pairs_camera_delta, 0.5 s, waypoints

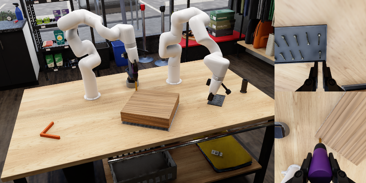R -18 -161 1676, 16 85 51, 28 45 -84, 36. L 498 36 1702, -13 82 56, -48 44 -76, 9. Camera 946, -6 -87 -49

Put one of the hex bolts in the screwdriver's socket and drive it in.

R: position x=+0 y=+4 z=+2 rotation rx=+0.1 ry=+0.8 rz=-0.1 grip=-36 | L: position x=+3 y=+9 z=+8 rotation rx=-4.8 ry=-1.0 rz=+2.4 grip=+1
